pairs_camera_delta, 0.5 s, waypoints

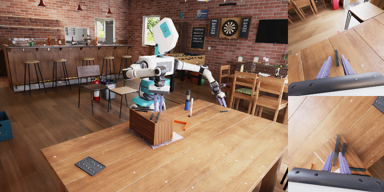R 91 93 1300, -3 96 29, -98 -9 18, 22. L 769 88 1925, 50 74 45, 37 29 -88, 40. Base. Camera 1457, 4 -95 -30

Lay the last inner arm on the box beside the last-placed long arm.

R: position x=+0 y=-3 z=-1 rotation rx=+0.0 ry=+0.0 rz=+0.1 | L: position x=-7 y=+46 z=+10 rotation rx=+0.0 ry=+0.9 rz=+0.3 | base forward=+0 left=+0 turn_left=+0.0
